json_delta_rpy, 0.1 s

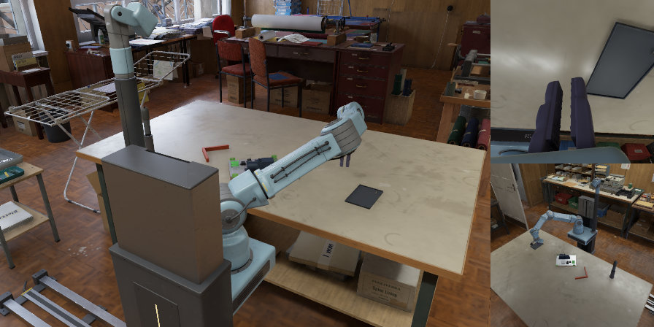R 664 -155 860, -9 -3 -100, 38 -93 0, 10. Base. Camera -696 -570 1543, 75 49 -44, 54 -84 -2

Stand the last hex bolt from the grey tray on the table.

{"arm": {"position": {"x": -0.9, "y": -18.6, "z": -3.5}, "rotation": {"roll": 0.2, "pitch": -0.6, "yaw": -3.9}}}
